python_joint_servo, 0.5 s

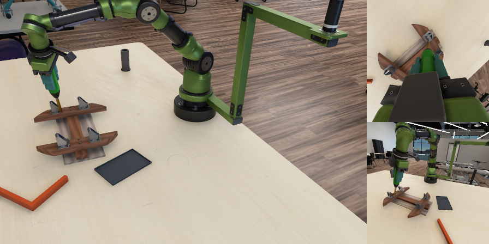R joints -15 41 -29 65 -33 98 -7, 500 -80 194, -10 -35 -93, -48 -81 35, 34. Camera 602 977 674, -42 -74 -54, -88 47 3
arm.servo_j([-0.264, 0.719, -0.498, 1.127, -0.567, 1.709, -0.127])
arm.gripper.move(0.034)

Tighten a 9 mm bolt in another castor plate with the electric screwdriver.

arm.servo_j([-0.337, 0.765, -0.529, 0.996, -0.678, 1.882, -0.152])
arm.gripper.move(0.000)
